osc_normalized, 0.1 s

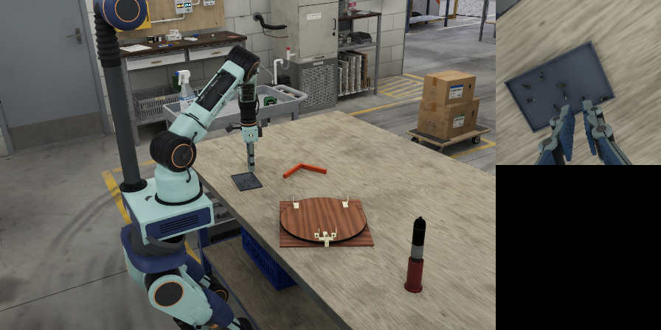R 443 340 821, 0 -1 -100, 33 94 -1, 14. Base. Camera -314 -1274 1635, 38 83 -41, 90 -44 -6

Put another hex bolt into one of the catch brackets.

[-0.005, 0.006, -0.001, 0.007, 0.003, 0.009, 0.80, 0.000, 0.000, 0.000]
